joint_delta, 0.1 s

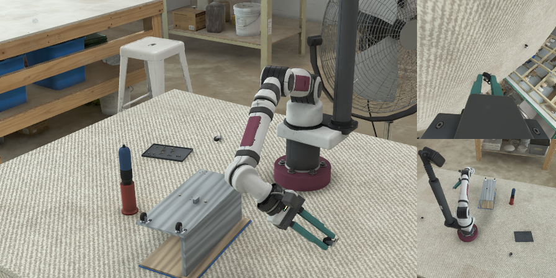R joints -15 62 63 19 96 80, 407 292 110, -42 64 -64, -76 15 64, 19. Camera 1475 824 887, -71 -57 -41, -61 79 -3

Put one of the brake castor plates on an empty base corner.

R547470519423555615481
